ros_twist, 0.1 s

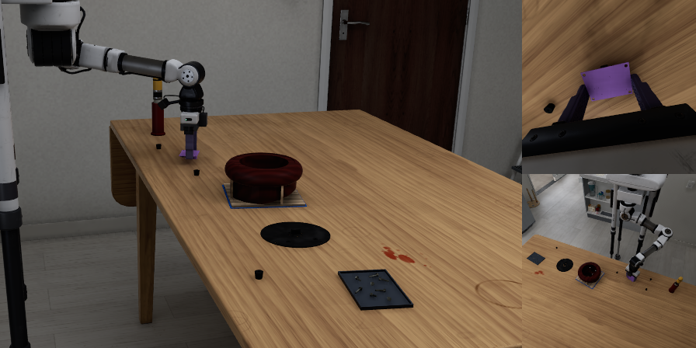R 621 196 792, 0 0 -100, 36 93 0, 67. Base. Camera 143 -1780 1347, 32 90 -29, 95 -32 3

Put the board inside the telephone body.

twist: {linear: {x: 0.029, y: -0.116, z: 0.143}, angular: {x: 0.00, y: -0.01, z: 0.07}}
gripper: {position: 0.062}
cmd_vel: {linear: {x: 0.000, y: 0.000}, angular: {z: 0.00}}
